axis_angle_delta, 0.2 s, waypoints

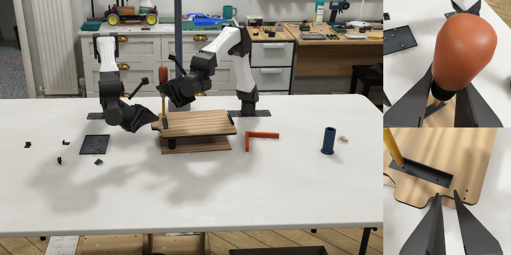R 375 -97 135, -23 71 -67, 82 51 26, 17. L 285 -74 222, -47 -75 -47, -84 54 -3, 30. Camera 1876 -40 835, -90 5 -44, 5 100 0

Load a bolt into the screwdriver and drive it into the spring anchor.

right position: 0.1 0.1 0.0; rotation: -0.32 0.86 -0.39 4.5
left position: 0.0 0.0 -0.1; rotation: 0.59 0.81 0.01 0.2; gripper: 1.9
